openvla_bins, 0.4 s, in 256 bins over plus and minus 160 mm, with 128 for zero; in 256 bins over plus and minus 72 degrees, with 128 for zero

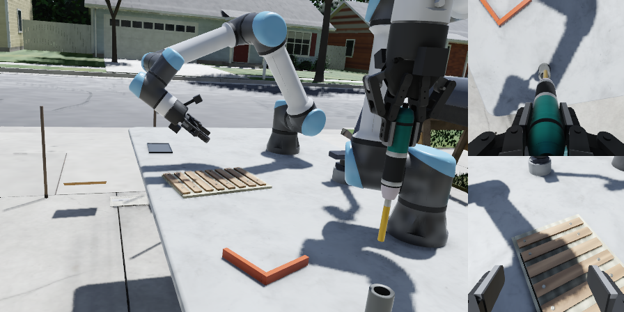R -95 -69 1365, 77 60 21, 5 27 -96, 85. L 248 -40 597, -6 96 27, 99 2 14, 30. Camera 443, 7 -96 -26

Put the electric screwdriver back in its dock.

128 128 128 128 128 128 255 127 186 123 128 128 128 1
